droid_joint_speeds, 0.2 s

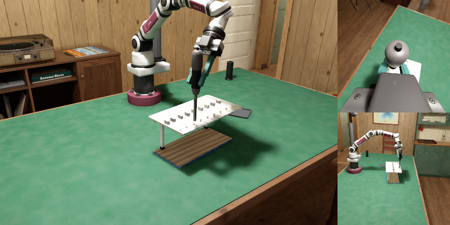R joints 0 44 56 -64 83 57, 565 -145 282, 22 -60 -76, -94 -35 0, 29. Camera 1231 -710 570, -75 52 -41, 57 82 0

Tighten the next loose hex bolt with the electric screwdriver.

[-0.10, -0.05, 0.04, -0.04, 0.09, 0.04, 1.00]
